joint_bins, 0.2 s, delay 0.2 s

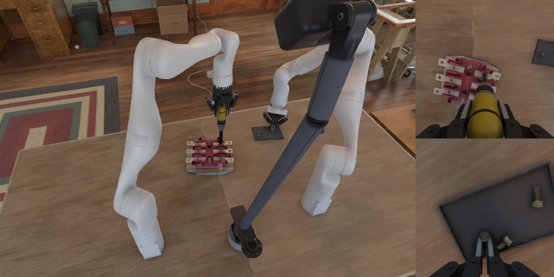R joints -29 51 -41 103 46 45 113, 517 -357 28, 0 0 -100, 51 86 0, 5. L joints 40 32 -8 72 5 76 -49, 429 -44 261, 0 0 -100, 0 -100 0, 35. Camera -408 223 989, 68 -17 -71, -25 -97 -1

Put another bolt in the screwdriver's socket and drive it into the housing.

128 127 127 128 127 129 129 12 128 128 128 128 128 128 128 0
